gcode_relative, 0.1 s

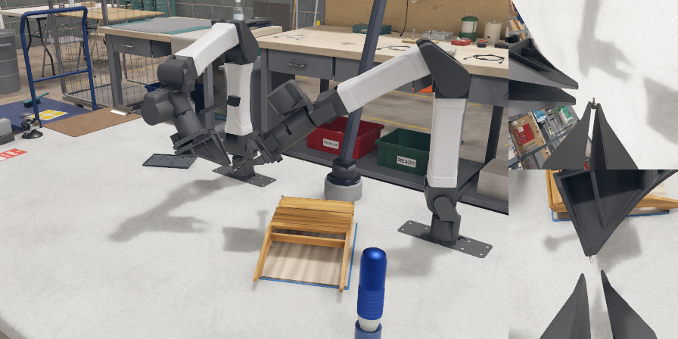R 291 -151 155, -3 54 -84, 84 46 27, 17. L 276 -114 147, 55 -61 -57, -9 64 -77, 6. Camera 1151 657 618, -71 -59 -38, -64 77 -2

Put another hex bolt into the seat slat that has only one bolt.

T1 G91 G1 X7.9 Y-16.4 Z-1.5 A-0.9 B-0.1 C-2.7 S19.5
T2 G91 G1 X-2.6 Y4.7 Z-3.4 A1.5 B0.4 C-0.2 S2.0
